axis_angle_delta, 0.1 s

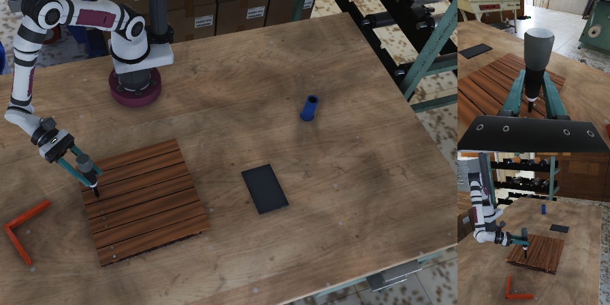R 394 -188 166, 77 55 -32, 58 -81 -1, 29. Camera 1003 -117 1210, -47 24 -85, 32 94 8

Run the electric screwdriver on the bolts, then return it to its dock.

position: 0.0 0.0 -0.5; rotation: -0.98 -0.03 0.18 0.8; gripper: 0.0
